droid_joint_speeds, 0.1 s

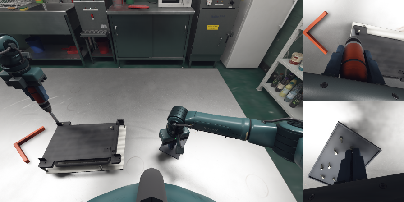R joints 58 26 -88 87 -120 75 -132, 440 -88 791, 3 2 -100, -30 96 1, 2. L joints 82 58 -80 71 -95 91 14, 528 436 1003, 1 0 -100, 3 -100 0, 34. Torso joints 454. Base. Head 0 44. Camera 111 -1 1386, 72 0 -69, 0 -100 0

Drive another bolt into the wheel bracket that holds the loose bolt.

[-0.09, 0.06, 0.41, -0.28, 0.98, 0.18, -0.14, 0.96, -0.01, 0.01, 0.00, 0.01, 0.00, -0.01, 0.00, 0.78, -0.001, 0.000, 0.000, 0.00, 0.00, 0.00]
